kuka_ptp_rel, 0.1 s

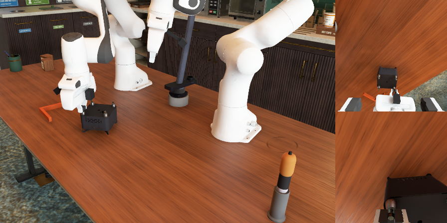R joints 11 22 24 128 -16 33 -76, 495 -36 869, -2 0 -100, -83 -55 2, 8. L joints 32 -54 9 166 10 57 -14, 288 158 1085, 12 -13 -98, 73 68 0, 80. Camera 975 980 1368, -61 -66 -43, -74 67 1

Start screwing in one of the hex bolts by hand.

R: PTP_REL {A1 1.38, A2 -0.35, A3 -1.32, A4 0.22, A5 1.15, A6 -0.31, A7 7.28}
R: GRIP(5.6)
